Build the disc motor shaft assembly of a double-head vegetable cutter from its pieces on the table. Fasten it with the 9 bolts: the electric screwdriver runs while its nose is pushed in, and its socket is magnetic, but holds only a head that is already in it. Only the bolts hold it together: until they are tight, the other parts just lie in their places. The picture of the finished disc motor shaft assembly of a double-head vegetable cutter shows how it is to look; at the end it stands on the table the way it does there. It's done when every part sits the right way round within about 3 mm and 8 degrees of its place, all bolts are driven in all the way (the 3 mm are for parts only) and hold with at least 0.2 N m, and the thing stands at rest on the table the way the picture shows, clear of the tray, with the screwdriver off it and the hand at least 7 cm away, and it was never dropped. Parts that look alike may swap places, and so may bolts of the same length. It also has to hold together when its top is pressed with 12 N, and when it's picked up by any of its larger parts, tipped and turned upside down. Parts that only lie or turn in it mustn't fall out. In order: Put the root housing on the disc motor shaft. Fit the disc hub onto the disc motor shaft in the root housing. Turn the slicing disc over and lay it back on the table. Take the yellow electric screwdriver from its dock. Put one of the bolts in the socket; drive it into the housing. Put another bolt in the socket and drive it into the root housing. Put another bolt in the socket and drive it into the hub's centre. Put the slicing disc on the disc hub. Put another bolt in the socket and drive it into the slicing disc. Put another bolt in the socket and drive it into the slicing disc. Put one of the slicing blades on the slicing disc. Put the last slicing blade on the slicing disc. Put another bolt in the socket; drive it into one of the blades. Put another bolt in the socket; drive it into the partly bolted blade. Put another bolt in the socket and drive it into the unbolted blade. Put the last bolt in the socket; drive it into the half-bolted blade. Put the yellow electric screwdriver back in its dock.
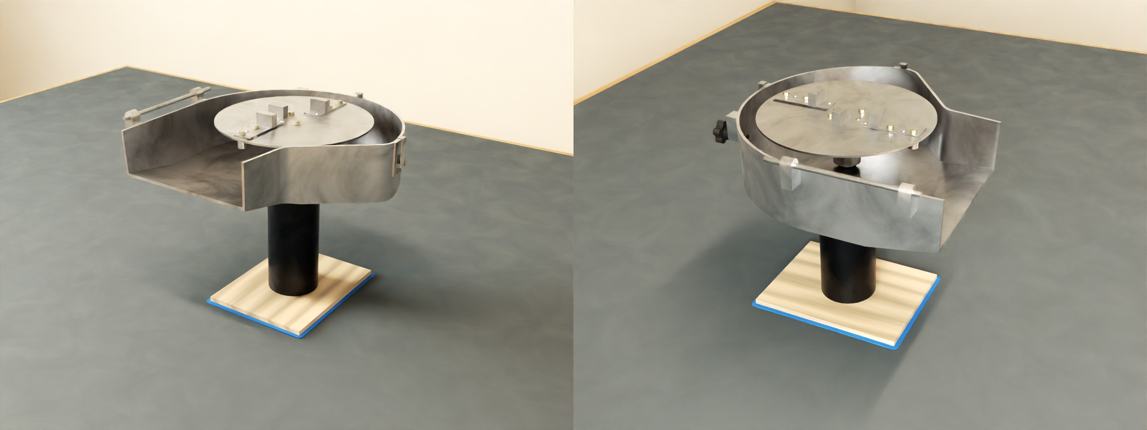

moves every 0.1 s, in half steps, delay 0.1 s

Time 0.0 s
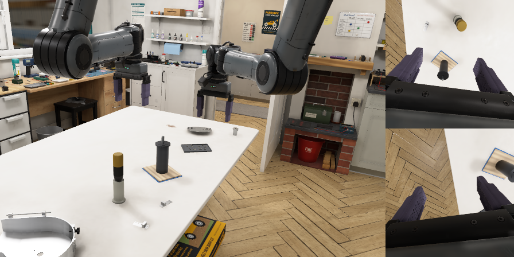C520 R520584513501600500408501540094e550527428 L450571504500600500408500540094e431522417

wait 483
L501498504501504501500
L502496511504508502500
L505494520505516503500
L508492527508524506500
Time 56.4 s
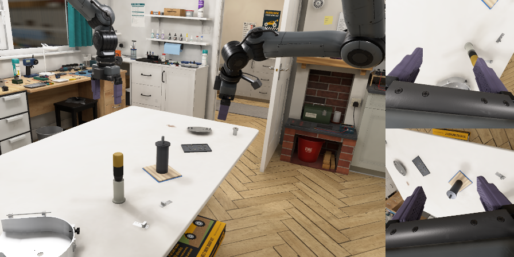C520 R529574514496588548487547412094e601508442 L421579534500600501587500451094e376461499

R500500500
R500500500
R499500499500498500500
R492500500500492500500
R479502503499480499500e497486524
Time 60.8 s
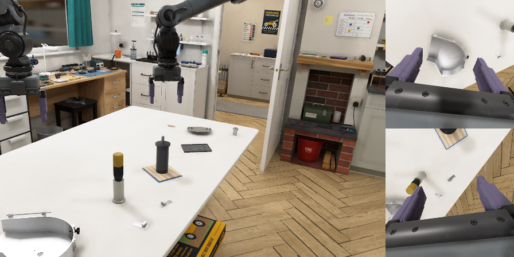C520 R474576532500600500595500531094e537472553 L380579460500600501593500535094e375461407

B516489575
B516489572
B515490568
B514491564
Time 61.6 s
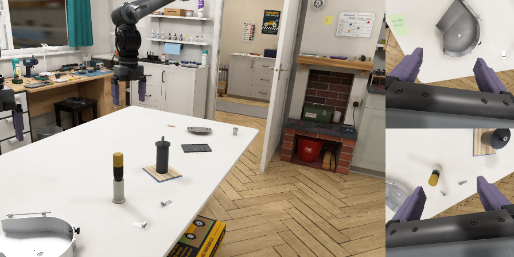C520 R442576524500600500575500566094e491472568 L385579420499600500572500570094e403461368

B508495535
B506496528
B504497521
B503498514
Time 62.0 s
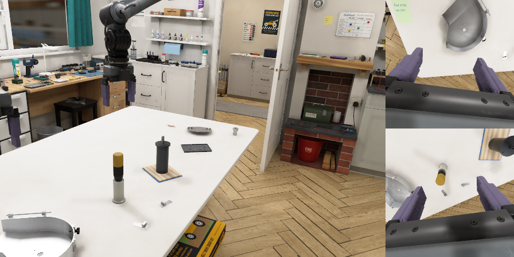C520 R435576519500600500568500574094e478472568 L388579410499600500564500577094e413461360

hold
hold
hold
hold
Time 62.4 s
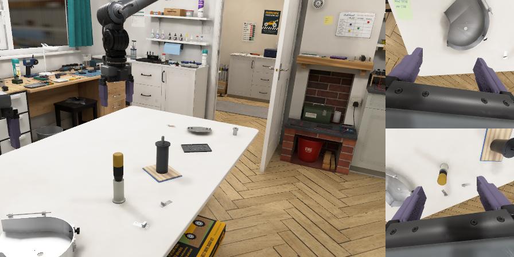C520 R434576518500600500566500575094e475472568 L389579409499600500563500578094e415461358

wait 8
R500508500 L500508500
R500520500e500520500 L500520500e500520500
R500534500e499538501 L500534500e501538499
R500546500e500548503 L501546499e501548499
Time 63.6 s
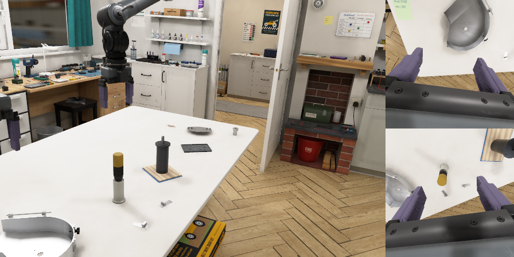C520 R434578518499600500566500575094e475474568 L389581409499600500563500578094e415463358

R500554500e500554500 L500554500e501554499
R500560500e499560501 L499560501e500560500
R500560500e497562503 L500562500e499562499
R500558500e497560505 L500558500e497560497
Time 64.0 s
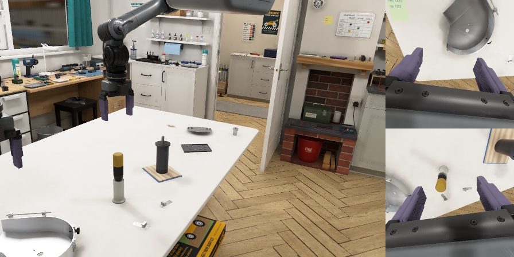C520 R434590518500600500566500575094e475486568 L389593409500600500563500578094e415475358

R500552500e495556507 L500550500e496552496
R500540500e493544507 L500540500e496542496
R500526500e491530508 L500526500e496530496
R500512500 L500512500
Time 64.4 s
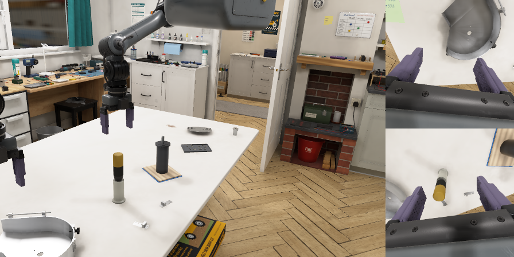C520 R434602519500600500567500575094e476497567 L389605409499600500563500578094e416486359

hold
R497500500
hold
hold
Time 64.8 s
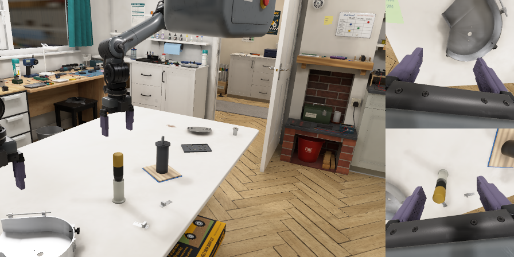C520 R434603519499600500566500575094e475499568 L389606409499600500563500578094e415488358

hold
hold
L500504500
L500514500
L500528500500500500460
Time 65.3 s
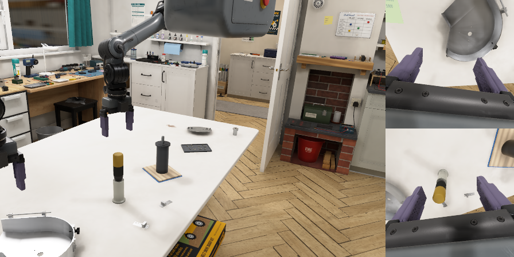C520 R434603518499600500566500575094e475499568 L389607409499600500563500578094e415488358

L500548500500500500460
L499566501500500500460
L500582503
L501590504
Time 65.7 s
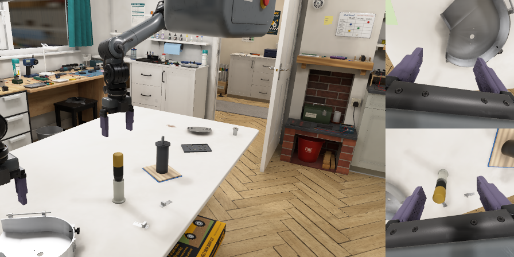C520 R434603518500600500566500575094e475499568 L389619409500600500563500578093e414494362

L503590503500502500460
L501580501501502501460
L499564501501500501467
L500548500
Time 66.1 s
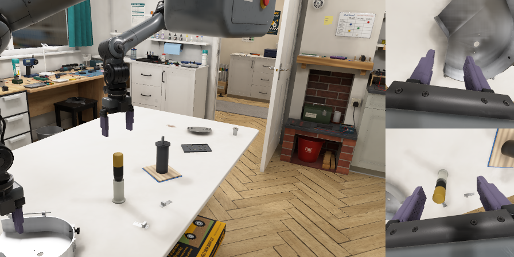C520 R434603519500600500566500575094e475499568 L389638409500600501563499577054e414507370

L500530500
L500516500
hold
hold
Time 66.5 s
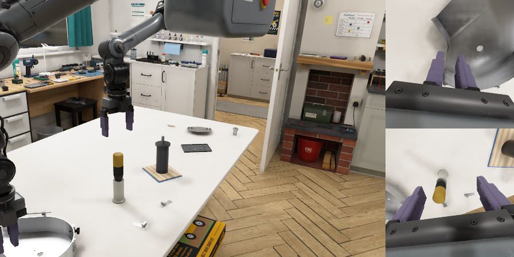C520 R434603518499600500566500575094e475499568 L389644410500600501563500578024e414513374

L499500499
hold
hold
hold
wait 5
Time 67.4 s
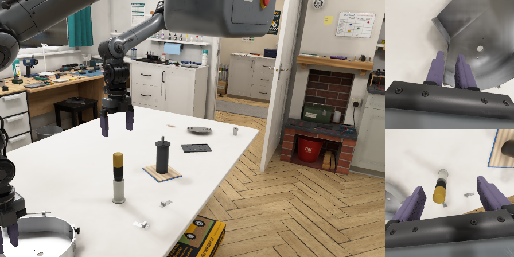C520 R434603518499600500566500575094e475499568 L389644409500600501563500578024e414513374

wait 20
L500506497
L500514494
L500522492
L499530493499502499500
L499530496
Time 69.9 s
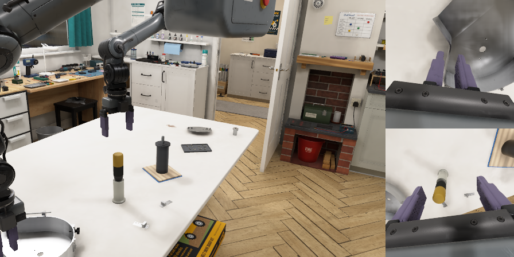C520 R434603518499600500566500575094e475499568 L389647408500600501563500577024e415514375

L500528500
L501522499
L500516500
L497508500
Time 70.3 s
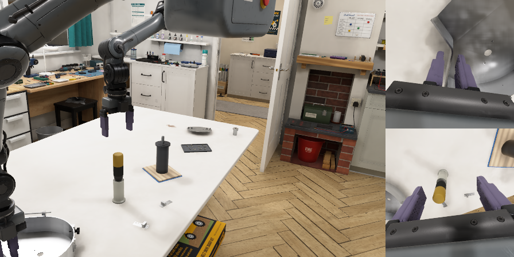C520 R434603518500600500566500575094e475499568 L389653408501600500564500577024e415519379

L500506500
hold
hold
L500500500500500500476
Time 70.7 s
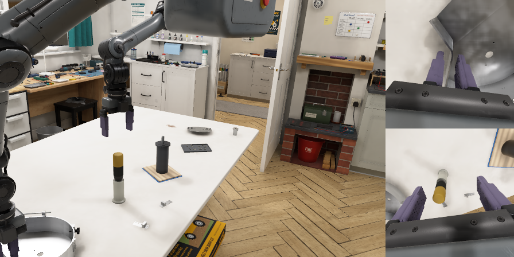C520 R434603519500600500566500575094e475499568 L389655408501600500564500577024e415520380

hold
hold
hold
hold
hold
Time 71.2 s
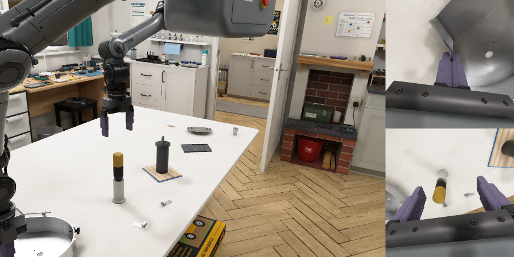C520 R434603518499600500566500575094e475499568 L389655408501600500564499577003e415520380

L499500499
hold
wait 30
R503500506500502500500 L499496499
R508500515500504500500 L500486500
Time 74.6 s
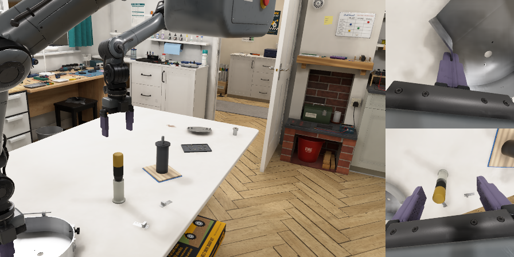C520 R434603519500600500566500575094e475499568 L389654408502600502564498577003e415520380

R513500529500508500500 L500472506498504504500
R520498544500512500500 L501456516501508501500
R528498561500516500500 L504438534504512499500
R530496575500518500500 L509428549504518499500
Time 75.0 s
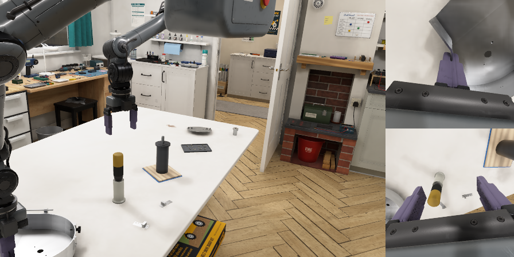C520 R437603525500600500571500571094e479499573 L389649409499600499566502575003e415516377

R534496583500520500500 L514426557504524499500
R537496583500522500500 L518426562503526500500
R537496583500522500500 L519426566503526500500
R537496583500522500500e558482547 L518428568504528499500
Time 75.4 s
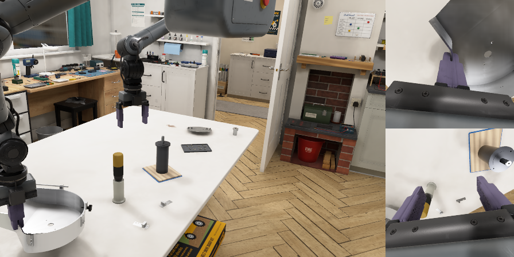C520 R445603543499600500581500559094e492497586 L392633421498600499578502562003e412508373

R535498581500522500500 L515428567504528499500e482480510
R532498581500522500500 L516428566503526500500
R535498581499522499500 L516426566503526500500
R537498583500520500500 L518426568501528499500
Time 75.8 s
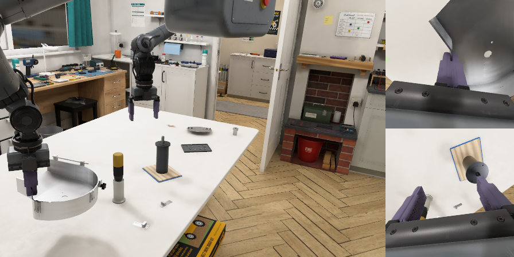C520 R453602561499600500590501544094e505493595 L396617436496600501590503544003e408504375

R533496575500518500500 L517430570501528499500
R526496562500516500500 L519438572501526499500
R519498545500512500500 L520450576501526499500
R512500532500508500500 L521460583503526500500
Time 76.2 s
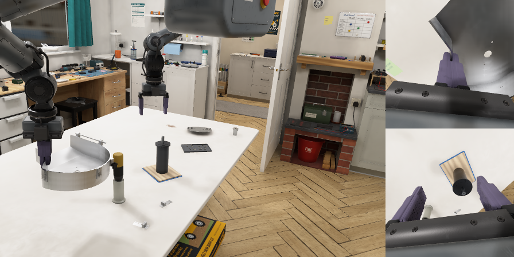C520 R461601577500600500595500530094e517491601 L400602451495600501597504523003e403503382

R508500517500506500500 L522472590503528500500e470502580
R503500506 L525480593501528499500e463484597
L525484593500526497500e466472606
L525486593500526497500e474472606
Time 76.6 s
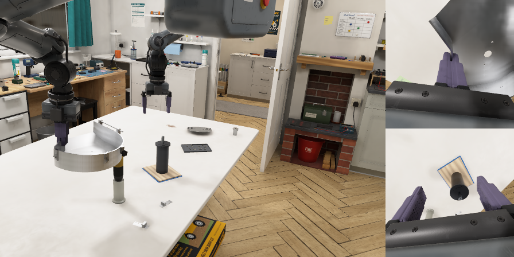C520 R463601582500600500597500526094e520490602 L405596471494600502600506502003e397504401

L527486594501528499500e484474605
L526486592501528499500
L525486593500528500500e502478601
L526484595500528500500e508472605
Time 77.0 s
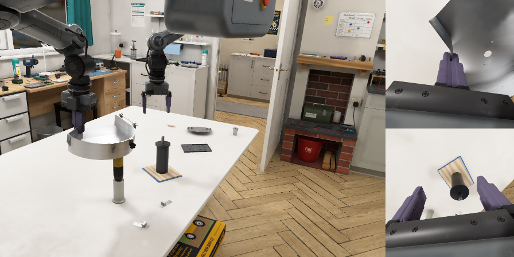C520 R463601582500600500597500526094e520490602 L410594492493600503598507480003e393499425

L523482589500524500500
L521486575500520497500
L515490556500516497500
L509492537501512499500
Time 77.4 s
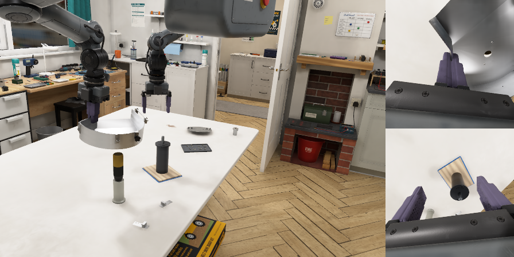C520 R463601582500600500597500526094e520490602 L416591511492600504592508462003e396495445

L506494519
L503496506500502497500
hold
L500496500499500496500
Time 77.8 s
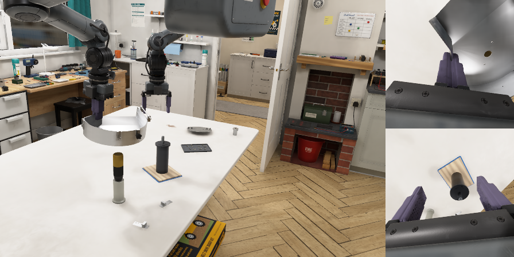C520 R463601582500600500597500526094e520490602 L417590516492600505590509456003e398495450

hold
hold
hold
L503498500497500497500 B500496501
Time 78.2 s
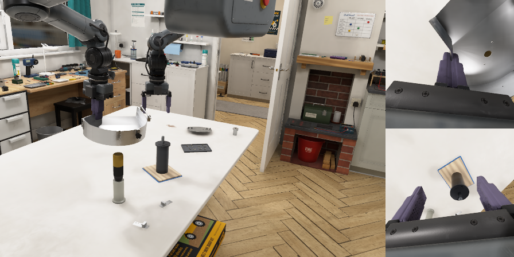C520 R463601582500600500597500526094e520490602 L417590516493600505590509456003e398495450

B499486504
L503496503 B498474508
B498464512
B497455515
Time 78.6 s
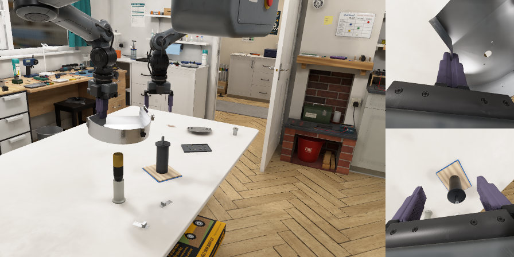C520 R465601587500600500596500528094e522490606 L421590521493600504590508458003e402495453

B497447517
B497441518
B497438519
B497436520
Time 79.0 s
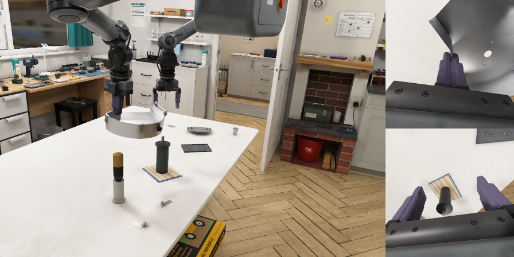C520 R473601604500600500594500533094e528490625 L432590536492600503592508463003e416495466

B497437520
B497440519
B497445518
B497451516
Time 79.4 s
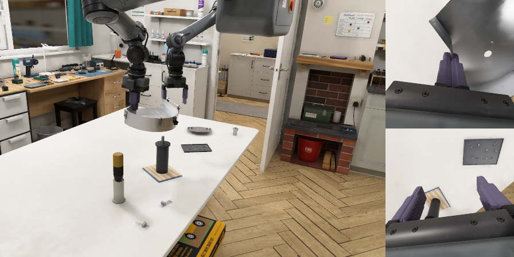C520 R481601624500600500592500538094e535490648 L444590553492600503595508469003e432495483

B497459513
B498469510
B499480506
B500492503
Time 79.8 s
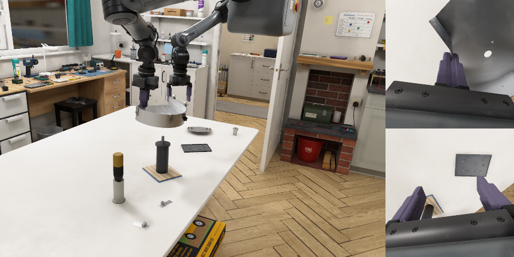C520 R485601636500600500591500542094e538490664 L451590564492600502596508472003e443495495

hold
hold
hold
hold
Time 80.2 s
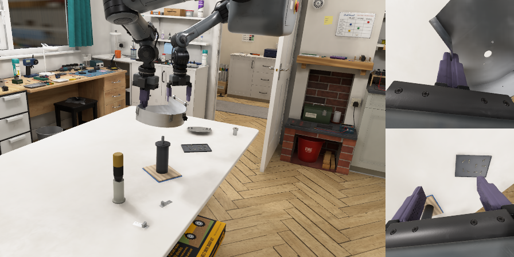C520 R485601636500600500591500542094e538490666 L451590564492600502596508472003e444495496

hold
hold
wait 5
L500500500
L500506500
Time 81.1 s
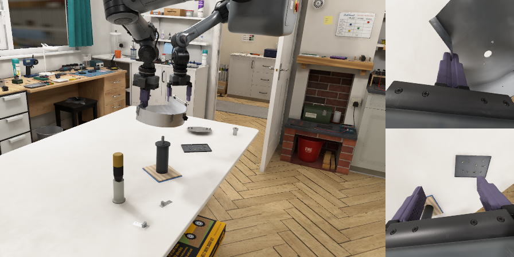C520 R485601637500600500591500542094e538490666 L451590564492600502596508472003e444495496

L500518500
L500530500
L503540500
L503546500
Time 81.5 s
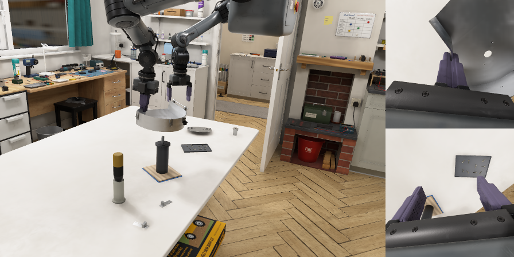C520 R485601637500600500591500542094e538490666 L451596564492600502596508472003e445497496

L501546501
L501538501499500496500
L501526501
L501514501
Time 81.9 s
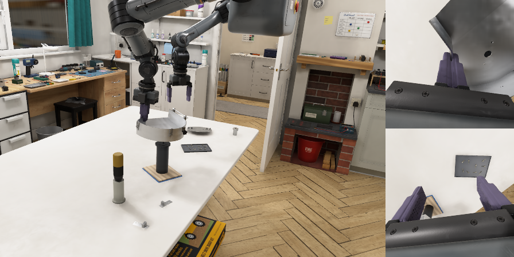C520 R485601637500600500591500542094e538490666 L451606564492600502596508472003e447503498

L501506499
L501502499
L500498500
hold
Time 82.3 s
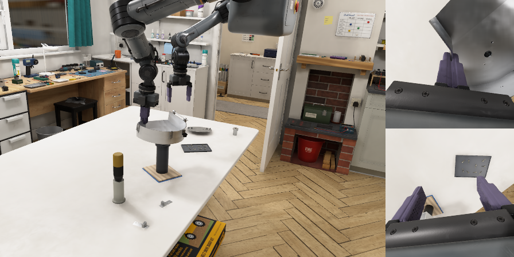C520 R485601637500600500591500542094e538490666 L451609564492600502596508472003e448504499

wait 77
L503498500
L504500499
L507500496500502497500
L509500495
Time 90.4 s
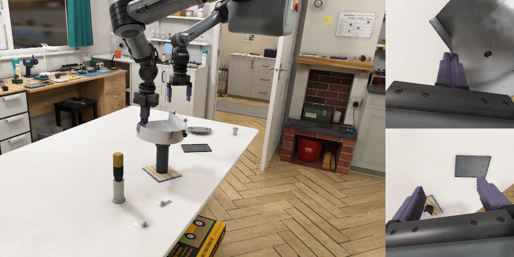C520 R485601637500600500591500542094e538490666 L452609564492600502596508472003e448504499

L507500496
L506500497500500494500
L503500500
L500500500
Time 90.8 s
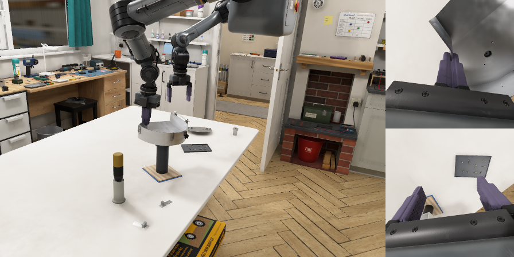C520 R485601637500600500591500542094e538490666 L453610563493600502596507472003e448505498

L501500501
L500500500
L499498501
L497498503
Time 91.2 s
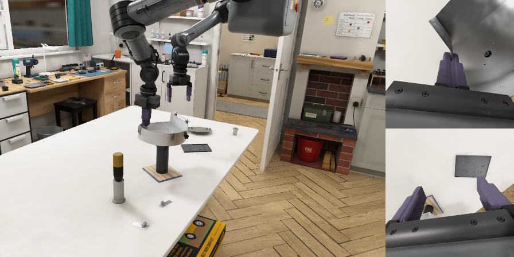C520 R485601637500600500591500542094e538490666 L453610564494600502596507471003e448505498

L496498504
L494498505500500500500
L494498503
L493496498
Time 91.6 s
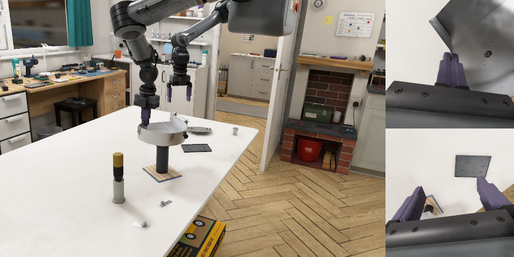C520 R485601637500600500591500542094e538490666 L453611564494600501596506471003e449505499

L493496495
hold
L497498497
L499500499
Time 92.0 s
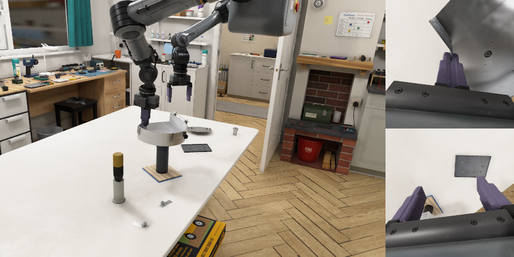C520 R485601637500600500591500542094e538490666 L453611564494600502596506472003e448505498

L500500500
L501500499
L501500499
hold
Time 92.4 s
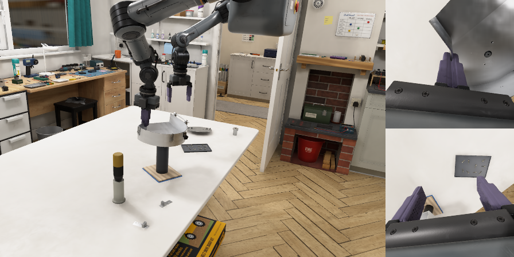C520 R485601637500600500591500542094e538490666 L453611564493600502596507471003e448505499

hold
L500496500
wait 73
L500500500499500496500
L499502501499500493500
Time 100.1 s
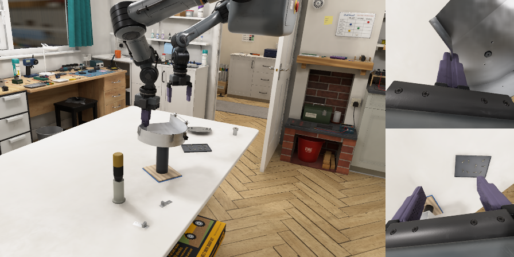C520 R485601637500600500591500542094e538490666 L453611564493600502596507471003e449506499

L497506500498500491500
L497508500498500491500
L497510500498500491500
L497510500498500491500
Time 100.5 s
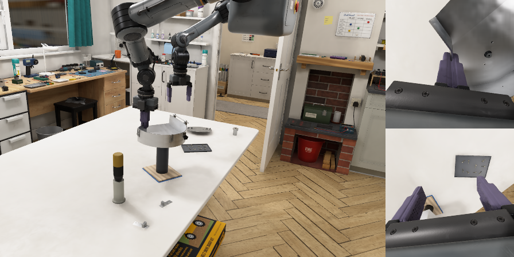C520 R485601637500600500591500542094e538490666 L452614564498600500596502472003e449506500

L496508501498500491500
L496508501498500491500
L497510500
L499512499
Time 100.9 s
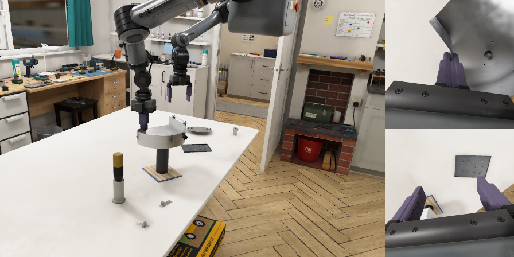C520 R485601637500600500591500542094e538490666 L452616564504600499596496472003e451508502

L500514500499502499500
L500512500
L499508499
L499504499
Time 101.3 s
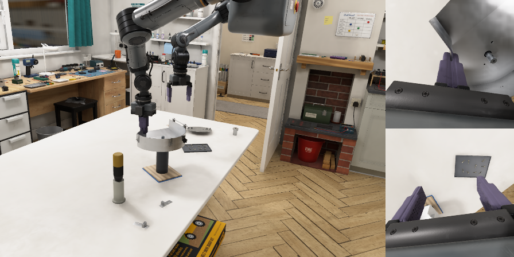C520 R485601637500600500591500542094e538490666 L452620564503600498596496471003e452509504

hold
hold
hold
hold
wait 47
